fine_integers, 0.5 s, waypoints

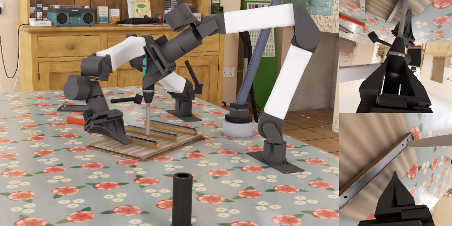R 421 70 32, -17 57 -80, -14 79 59, 0. L 358 91 201, 64 -53 -56, 64 77 1, 35. Camera 938 1542 473, -40 -89 -22, -92 40 2
42052,7021,3220,2835,-28569,-9330,0,35788,9133,20116,7504,20611,-3900,3455

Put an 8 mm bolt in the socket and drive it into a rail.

42044,7005,3240,2834,-28566,-9341,0,35645,9404,19204,7484,20697,-3904,2455
